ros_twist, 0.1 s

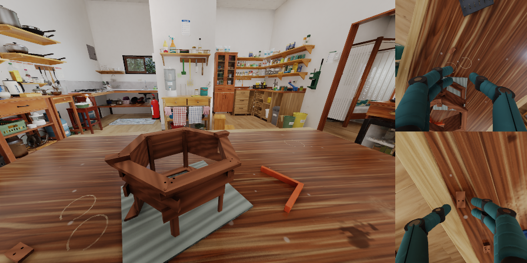R 233 -512 57, 0 0 -100, 92 -39 0, 37, tips 0 -28 146, 12 26 147, -12 27 147. L 448 338 291, 0 0 -100, 91 41 0, 29, tips 0 24 146, 12 -23 147, -12 -23 146. Base. Head -5 20. Camera 201 -9 321, 93 -9 -34, -9 -100 0

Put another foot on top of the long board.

right_twist: {linear: {x: 0.001, y: 0.000, z: -0.007}, angular: {x: 0.00, y: 0.00, z: 0.00}}
right_gripper: {position: 0.037}
right_thumb: {thumb_x: 0.000, thumb_y: 0.015, thumb_z: 0.000}
right_index: {index_x: 0.000, index_y: -0.015, index_z: 0.000}
right_middle: {middle_x: 0.000, middle_y: -0.020, middle_z: 0.000}
left_twist: {linear: {x: 0.000, y: 0.000, z: 0.000}, angular: {x: 0.00, y: 0.00, z: 0.00}}
left_gripper: {position: 0.030}
left_thumb: {thumb_x: 0.000, thumb_y: 0.000, thumb_z: 0.000}
left_index: {index_x: 0.000, index_y: 0.000, index_z: 0.000}
left_middle: {middle_x: 0.000, middle_y: 0.000, middle_z: 0.000}
cmd_vel: {linear: {x: 0.000, y: 0.000}, angular: {z: 0.00}}
head: {pan: 0.00, tilt: 0.00}
